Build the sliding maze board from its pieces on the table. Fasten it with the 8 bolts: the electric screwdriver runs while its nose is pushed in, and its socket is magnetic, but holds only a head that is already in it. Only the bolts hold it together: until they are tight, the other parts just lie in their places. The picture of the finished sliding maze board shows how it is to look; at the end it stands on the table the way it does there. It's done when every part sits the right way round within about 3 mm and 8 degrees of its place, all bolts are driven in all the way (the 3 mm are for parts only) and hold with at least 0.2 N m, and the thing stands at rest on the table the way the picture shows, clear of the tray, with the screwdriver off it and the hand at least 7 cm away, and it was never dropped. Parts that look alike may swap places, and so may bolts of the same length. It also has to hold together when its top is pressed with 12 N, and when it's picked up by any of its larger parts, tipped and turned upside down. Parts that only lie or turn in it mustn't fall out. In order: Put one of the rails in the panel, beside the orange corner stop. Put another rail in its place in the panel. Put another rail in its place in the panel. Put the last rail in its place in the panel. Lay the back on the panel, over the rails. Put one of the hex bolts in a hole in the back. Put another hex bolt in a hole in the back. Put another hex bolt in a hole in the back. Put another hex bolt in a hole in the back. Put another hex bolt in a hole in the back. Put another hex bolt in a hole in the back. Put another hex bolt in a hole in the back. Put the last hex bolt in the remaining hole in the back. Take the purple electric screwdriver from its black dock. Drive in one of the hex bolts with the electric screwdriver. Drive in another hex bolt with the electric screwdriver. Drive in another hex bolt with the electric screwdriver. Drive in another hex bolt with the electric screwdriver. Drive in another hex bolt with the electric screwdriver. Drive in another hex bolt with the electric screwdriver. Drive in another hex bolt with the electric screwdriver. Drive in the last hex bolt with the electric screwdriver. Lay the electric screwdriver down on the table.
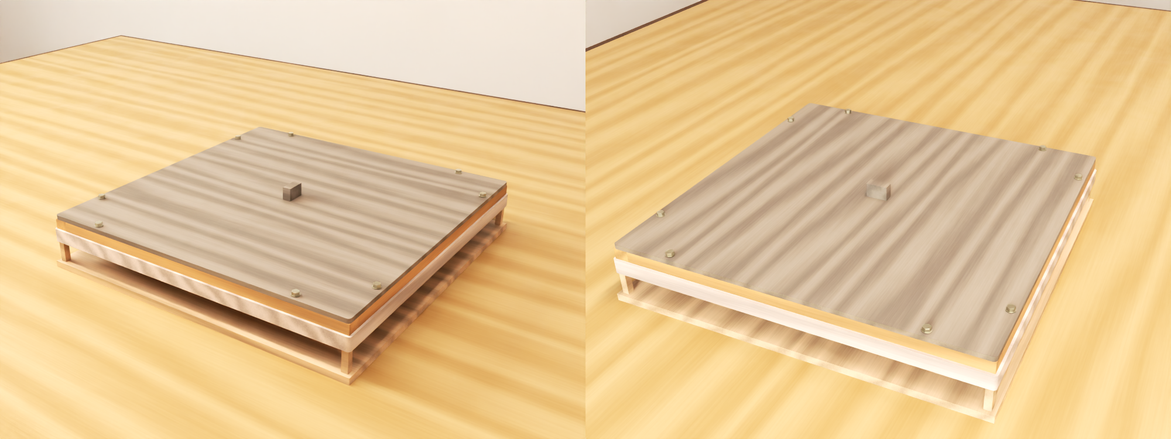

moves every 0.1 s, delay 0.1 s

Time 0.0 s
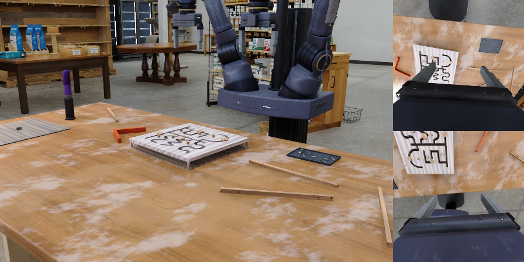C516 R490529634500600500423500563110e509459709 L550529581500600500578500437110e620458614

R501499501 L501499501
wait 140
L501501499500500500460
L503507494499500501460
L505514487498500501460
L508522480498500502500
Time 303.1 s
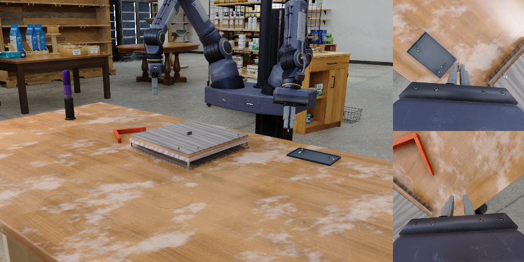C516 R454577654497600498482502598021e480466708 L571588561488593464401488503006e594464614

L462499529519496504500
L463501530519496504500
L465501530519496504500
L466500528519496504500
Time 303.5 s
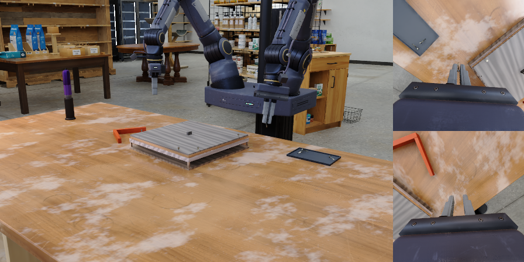C516 R453578654497600498482502598021e480466708 L556588573485598489402484493006e599466609

L465500528519496504500
L465500527518496503500
L464500527519495503500
L465499527519495502500
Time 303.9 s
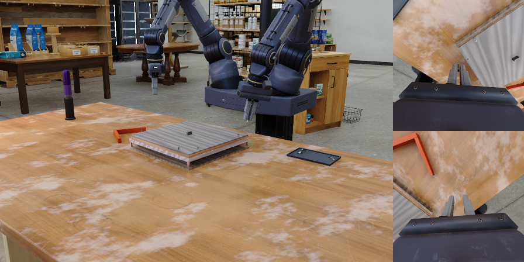C516 R453577654497600498482502598021e480466708 L540588585480597516403483481006e596472602

L466498527519496502500e482515485
L464497529519496501500
L463497529518496501500
L461498530518496501500
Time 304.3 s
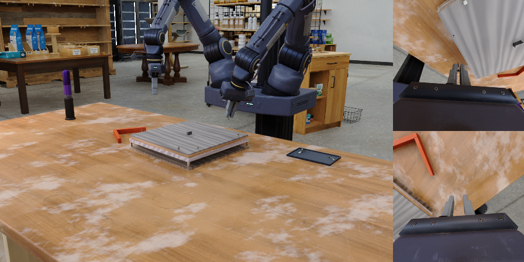C516 R453578654497600498482502598021e480466708 L524587597477588541405489471006e587479596

L460498531518496500500
L460500531517497500500
L461502530515497500500
L468506524512498500500
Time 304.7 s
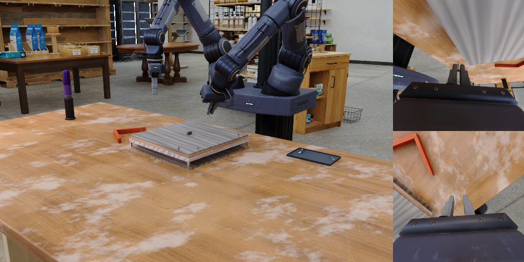C516 R453578654497600498482502598021e480466708 L507587610475575561406497465006e577490590

L475511519509498500500
L487515511505499501500
L497515504
L501510501
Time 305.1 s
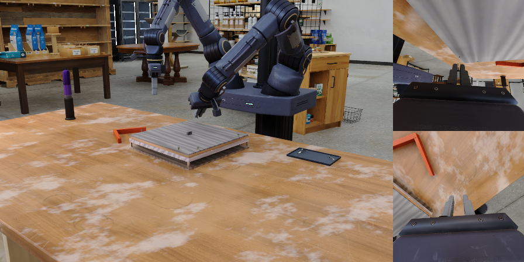C516 R453578654497600498482502598021e480466708 L499593615474569567407500463006e571498587

L501504500
hold
hold
hold
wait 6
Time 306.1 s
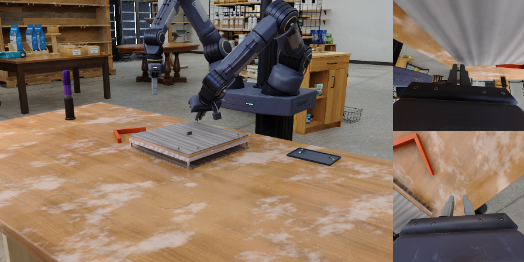C516 R453578654497600498482502598021e480466708 L499594615474569567407500463006e570499587

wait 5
L500501500
L500502499
L500503499
hold
L501502501
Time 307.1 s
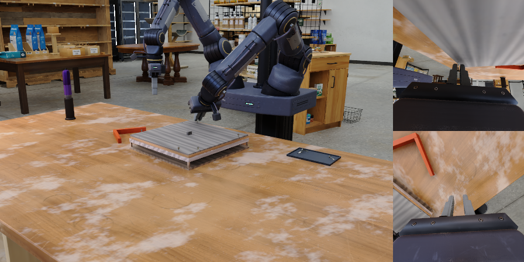C516 R453578654497600498482502598021e480466708 L499595614474569567407500464006e570500587

hold
L500501501
L500501501
hold
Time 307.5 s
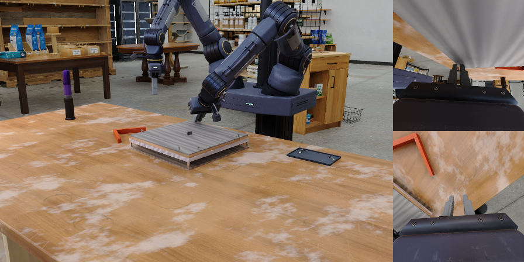C516 R453578654497600498482502598021e480466708 L499596614474569567407500464006e570501586

L501501501
L501501500
L501501500
hold
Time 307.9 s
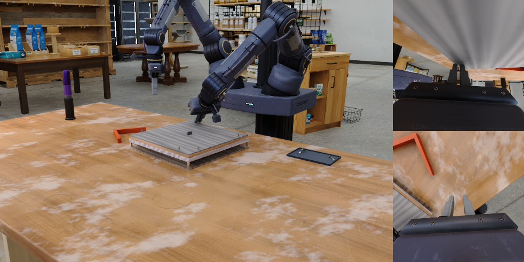C516 R453578654497600498482502598021e480466708 L499597614474569567407500464006e570501586

hold
hold
hold
hold
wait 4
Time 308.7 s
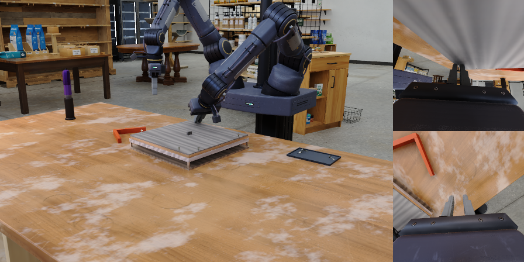C516 R453578654497600498482502598021e480466708 L499597614474569567407500463006e570501586

hold
hold
hold
hold
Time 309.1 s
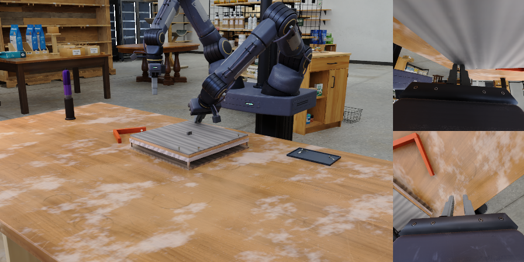C516 R453578654497600498482502598021e480466708 L499597614474569567407500463006e570501586

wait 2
L500499501500500500509
L501499501
hold
L501499500499500499500
L501499500498500499500
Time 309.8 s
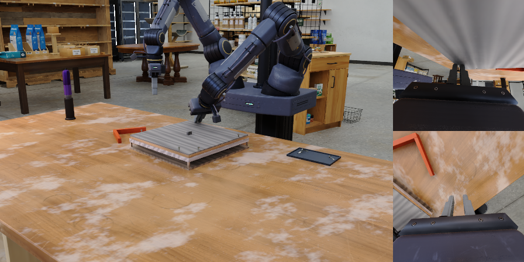C516 R453578654497600498482502598021e480466708 L499597614474570567407500463006e569501586

L501499500498500499500
L501500500495500498500
L501501500489500496500
L501501500485500494500
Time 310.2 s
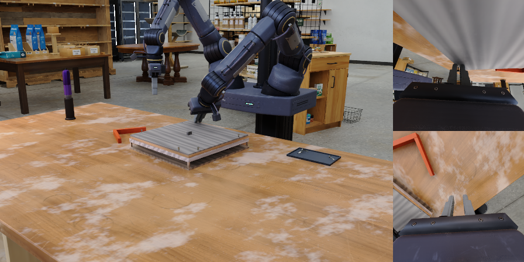C516 R453578654497600498482502598021e480466708 L499597614476575562407501463007e567497590

L501500499484500494509e483476527
L501500499483500494500
L502500499483500493500
L502501499483500493500
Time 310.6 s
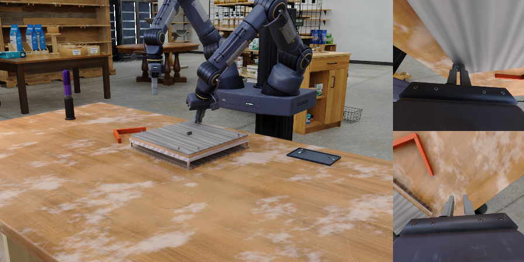C516 R453578654497600498482502598021e480466708 L499597614484589542407500463007e560486602

L502501498483500494500
L501500499487500496515
L501500500494500498506
L501500500499500499497
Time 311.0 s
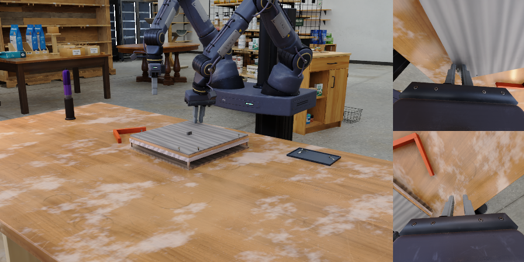C516 R453578654497600498482502598021e480466708 L500598613491597522407500463022e555482612

hold
hold
L501499501500500500497
hold
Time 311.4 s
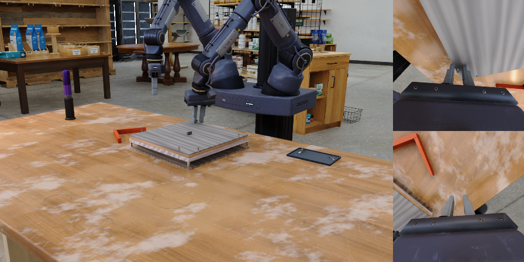C516 R453578654497600498482502598021e480466708 L500598613492597522407500463018e555482612

hold
L501499500500500500509
L501499500500500500497
L503494500
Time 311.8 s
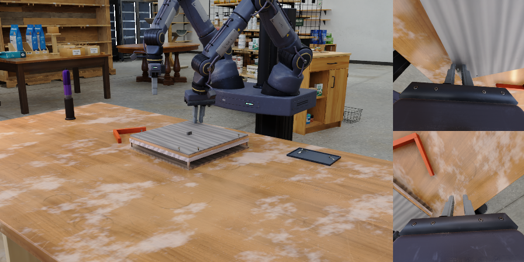C516 R453578654497600498482502598021e480466708 L500598613492597522407501463015e555482612

L505486498
L514483492498500500500
L528488484496500499500
L539494477494500498500
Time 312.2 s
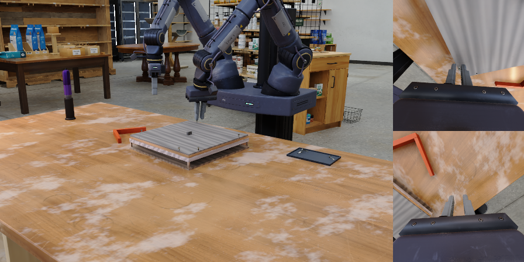C516 R453578654497600498482502598021e480466708 L504593611492598520407500463012e561477613

L545500473492500497500
L548502471491500496500
L548503470490500496504e513490505
L547504469489501496500
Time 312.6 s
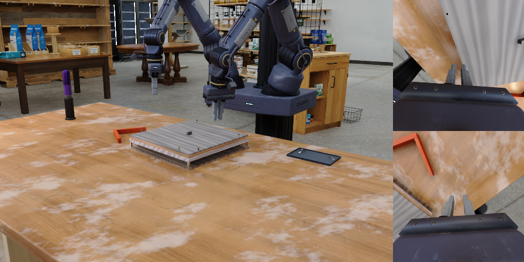C516 R453578654497600498482502598021e480466708 L523593598496600508407500463012e569471614

L546504469488501495500
L547503469487500495500
L548502470487500495497
L548502470487500495500
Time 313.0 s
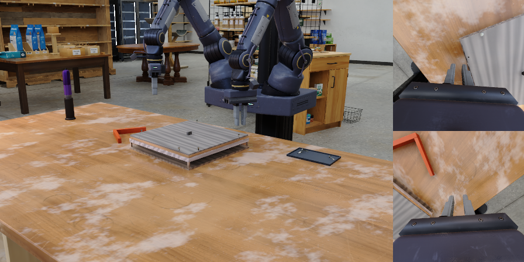C516 R453578654497600498482502598021e480466708 L544595585503600491407499464016e573468616

L548503468487500495500
L547503469487500495500
L547502470487500494500
L546501471487500495500
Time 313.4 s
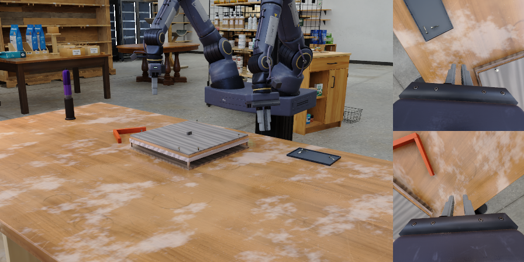C516 R453578654497600498482502598021e480466708 L564596571510596472407499464013e569469618

L547502470487500495500
L547503469487500495500
L546503469488500495500e468530488
L547503469489500496500
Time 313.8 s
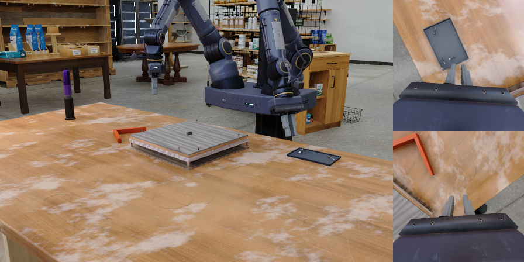C516 R453578654497600498482502598021e480466708 L585598558517588456407500464013e556478616

L545505471490501496500e482536475
L540508475492501497500
L533510480494500498500
L523513487496500498500
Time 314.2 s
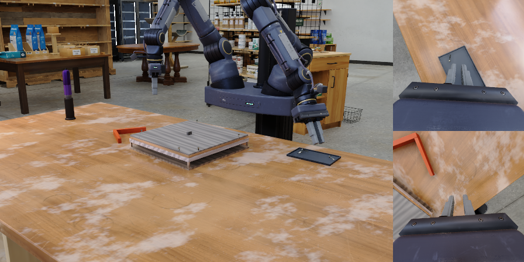C516 R453578654497600498482502598021e480466708 L603600546520581445406499465013e552492604

L513516494498500499500
L505513499
hold
hold
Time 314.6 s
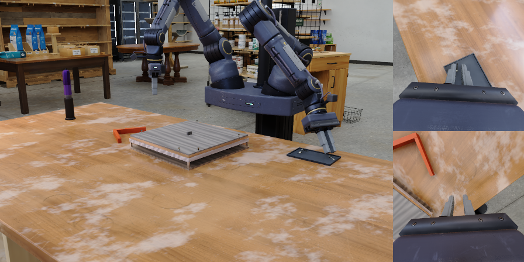C516 R453578654497600498482502598021e480466708 L608606543521579443406500465013e550501600

hold
hold
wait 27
L501501500
L502503500499502500500
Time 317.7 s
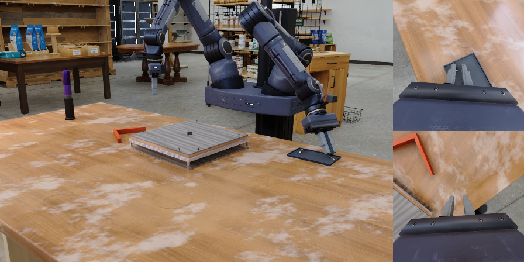C516 R453578654497600498482502598021e480466708 L608607543521579443406500465013e550501600

L502504500499504500500e496512497
L502505501
L502504501
L501503501
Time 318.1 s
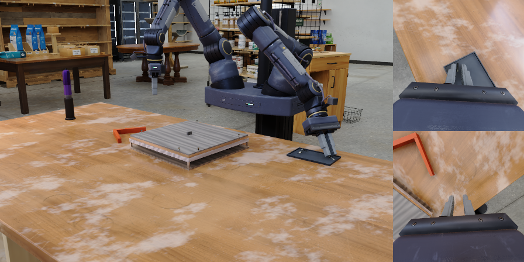C516 R453577654497600498482502598021e480466708 L609609543520579441405500468013e549505598

L501502501
hold
hold
L501500500501500500488
hold
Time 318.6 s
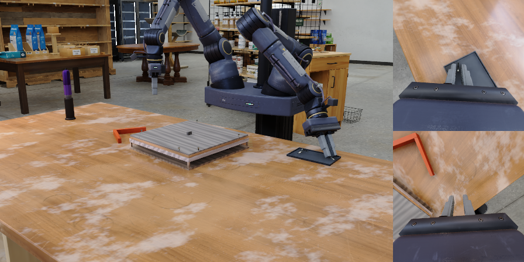C516 R453578654497600498482502598021e480466708 L609609544520579441405500468012e549505598

hold
hold
L501500501
hold
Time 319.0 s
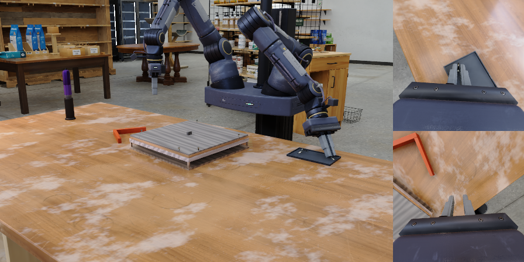C516 R453578654497600498482502598021e480466708 L609609543519579442405500468006e549505598

hold
L499493502
L497484503
L487479508502499502500
L473479515504498505500
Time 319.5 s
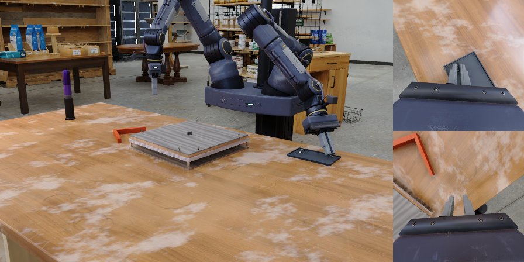C516 R453578654497600498482502598021e480466708 L607605544519579442405500468006e550497602

L462484522507498507500
L455490527510498509500
L453494528511497511500
L452496528512496512500
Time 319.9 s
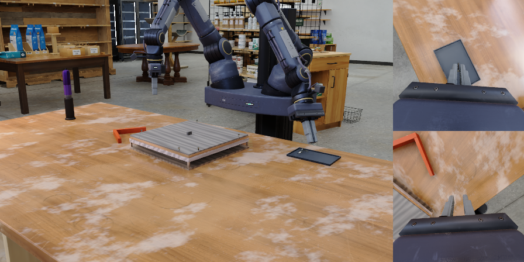C516 R453578654497600498482502598021e480466708 L590599554512587452407493464006e561477612

L452496529513496512500
L454495528514496512500
L453494527515496512500
L454493526514496512500
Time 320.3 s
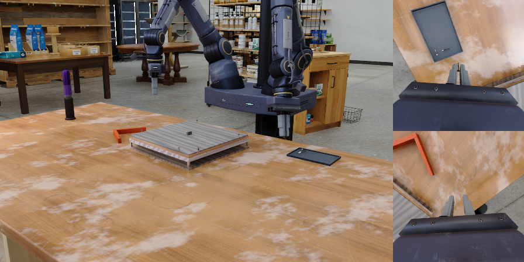C516 R453577654497600498482502598021e480466708 L569597566498595470412485456006e583468610

L455494526515495512500e527502487
L456495527515495511500
L457496526515495511500
L458496526516495511500
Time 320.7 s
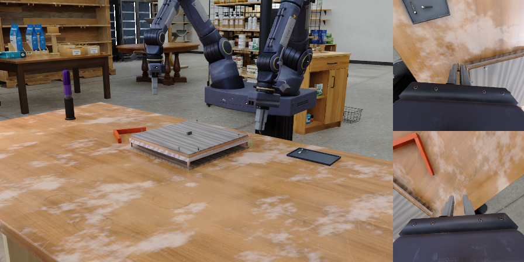C516 R453578654497600498482502598021e480466708 L549595578484598491418481446006e592470605

L459495526516496511500
L457495526516495510500
L456495527516495510500
L456495526516496510500
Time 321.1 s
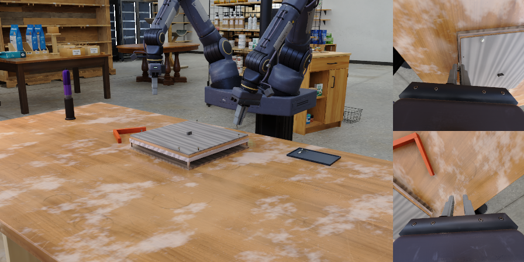C516 R454577654497600498482502598021e480466708 L531592589469594512425484436006e593476598

L455494527516496509500
L453492528517495509500
L451491529516496508500
L452491529515496508500
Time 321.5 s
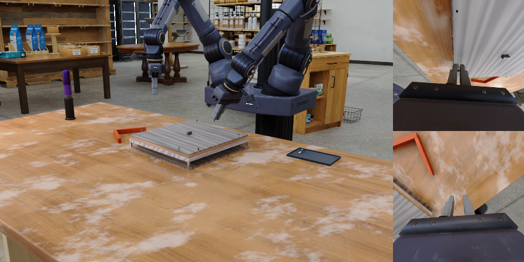C516 R453578654497600498482502598021e480466708 L510589600456584531431491429006e589485591

L454493527513497507500
L459496523511498506500
L466503519509498504500
L473509516507498503500
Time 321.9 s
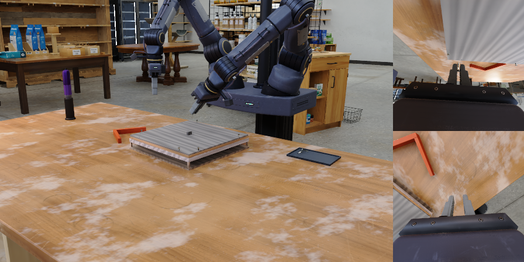C516 R453578654497600498482502598021e480466708 L491587611448573545434498425006e580495586

L484514509
L495515503
L500511500
hold
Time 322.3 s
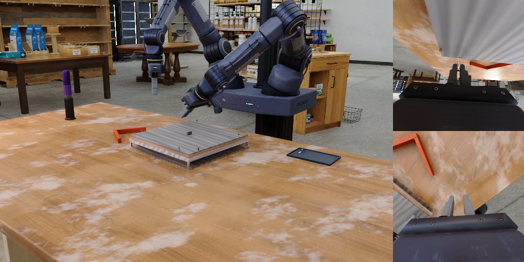C516 R453578654497600498482502598021e480466708 L485593615446570547435501424006e576502583

L501500500
hold
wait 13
L501501500
L501503499
